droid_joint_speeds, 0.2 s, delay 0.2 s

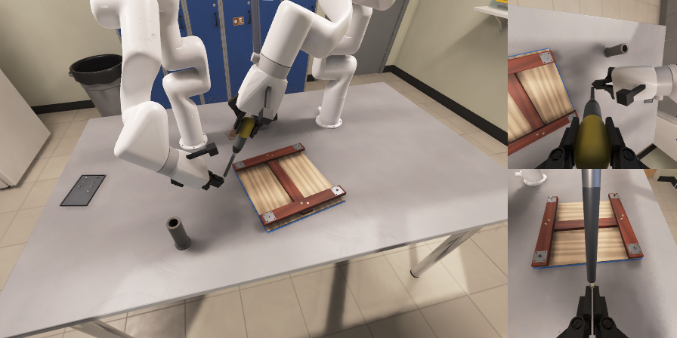R joints 17 3 -26 137 49 65 -137, 443 -254 129, -7 69 -73, 100 10 0, 2. L joints 15 12 35 100 11 52 38, 433 -145 305, 3 -42 -91, -9 -91 41, 34. Camera 940 -231 658, -69 14 -71, 22 98 -2

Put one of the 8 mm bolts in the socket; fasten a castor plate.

[0.00, -0.01, 0.00, 0.00, -0.01, 0.00, 0.01, 1.00, 0.01, 0.02, 0.00, 0.02, -0.01, -0.04, 0.00, 1.00]
